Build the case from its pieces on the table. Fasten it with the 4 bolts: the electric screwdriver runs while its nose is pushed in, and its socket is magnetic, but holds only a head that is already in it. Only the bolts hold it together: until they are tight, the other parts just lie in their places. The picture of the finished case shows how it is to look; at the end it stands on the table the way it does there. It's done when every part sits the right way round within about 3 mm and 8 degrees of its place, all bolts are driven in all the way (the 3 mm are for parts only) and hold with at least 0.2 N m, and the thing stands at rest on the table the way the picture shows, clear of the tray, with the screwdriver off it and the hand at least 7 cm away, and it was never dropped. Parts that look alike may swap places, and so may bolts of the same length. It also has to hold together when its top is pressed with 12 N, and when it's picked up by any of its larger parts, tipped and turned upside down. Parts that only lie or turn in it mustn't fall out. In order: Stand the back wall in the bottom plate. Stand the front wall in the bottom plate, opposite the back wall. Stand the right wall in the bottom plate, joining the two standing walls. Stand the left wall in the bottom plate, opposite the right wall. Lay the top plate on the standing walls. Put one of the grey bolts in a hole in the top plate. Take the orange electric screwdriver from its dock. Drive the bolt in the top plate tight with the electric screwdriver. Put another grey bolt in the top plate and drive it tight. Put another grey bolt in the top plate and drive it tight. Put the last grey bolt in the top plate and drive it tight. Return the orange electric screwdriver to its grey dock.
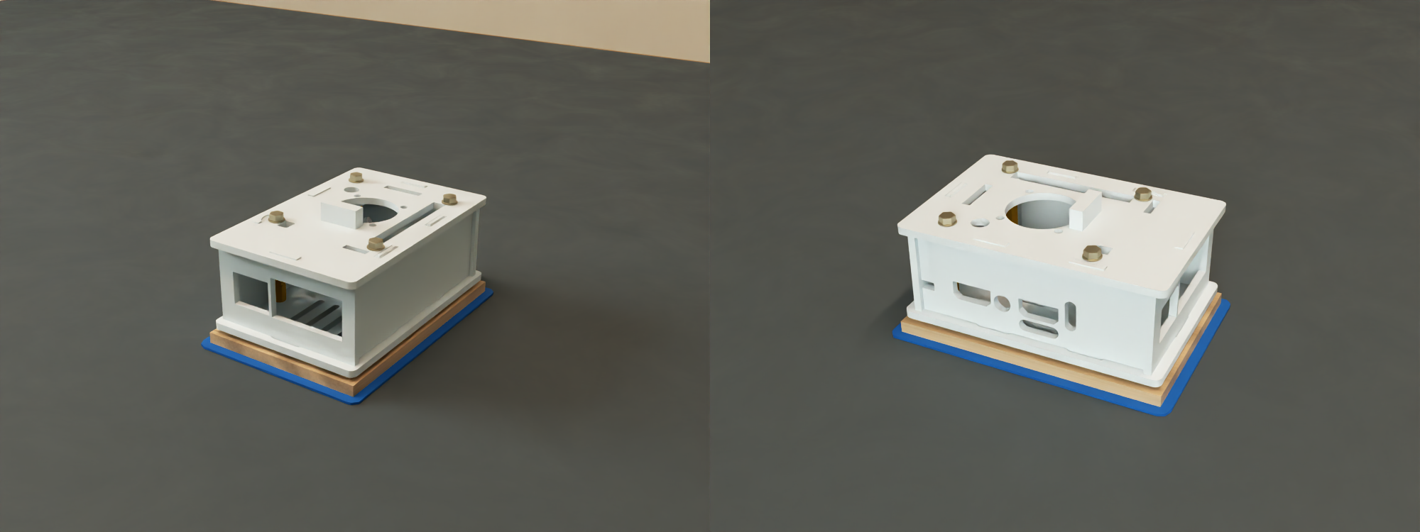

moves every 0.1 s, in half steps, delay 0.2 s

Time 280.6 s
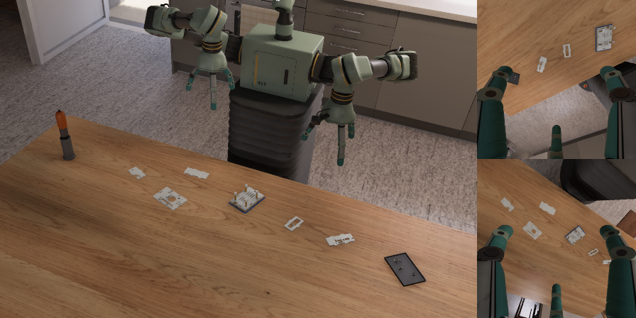C538 R487694588500600500593500463142t500418647i571541647m429541647e441656638 L578700533500600500407500537142t500582647i571459647m429459647e629658578

R499498503 L499498503
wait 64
Rt500501500i499500500m501500500
R499508506500496500500t500502501i497498501m503498501
R498522508500488500500t500507502i490494503m510494503
R493546512500474500500t500515504i481489505m519489505
R490570514500460500500t500523504i470483505m530483505
R485596517500446500500t500519502i476486502m524486502
R481620522499434498500t500518500i477487499m523487499 L498496504
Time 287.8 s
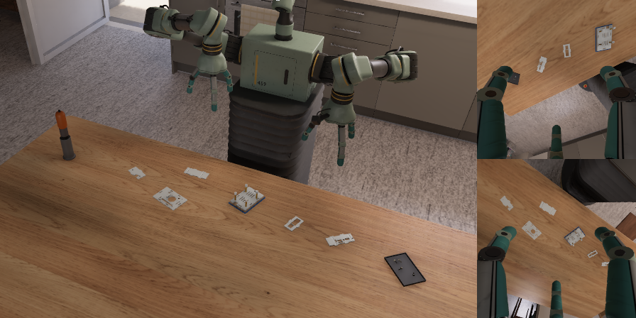C538 R487698589500600500595500470120t500429650i558533651m442533651e438659638 L578700533500600500407500537142t500582647i571459647m429459647e629658578

R480634524499426498500t500508498i491495497m509495497
R479640526499422498500t500513496i487492494m513492494
R479642526500422500500t500516494i489494492m511494492
R479640529500420500500t500492497i510506497m490506497
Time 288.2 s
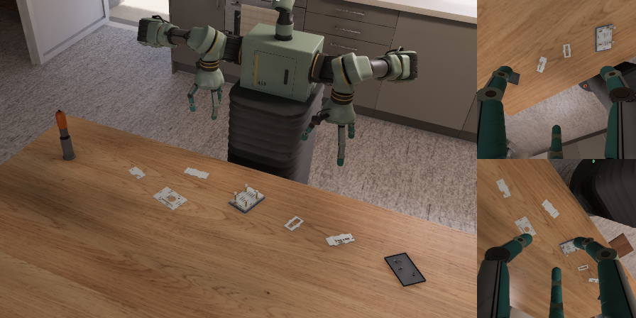C538 R484716592500600499600500503068t500450650i533519650m467519650e431671638 L578700533500600501407500537142t500582647i571459647m429459647e629658578

R478640527500420500500t500493499i513508500m487508500
R479640526500420500500t500497499i511506500m489506500
R481636525500424500500t500507500i499499500m501499500
R480630524500428500500t500515498i486492497m514492497
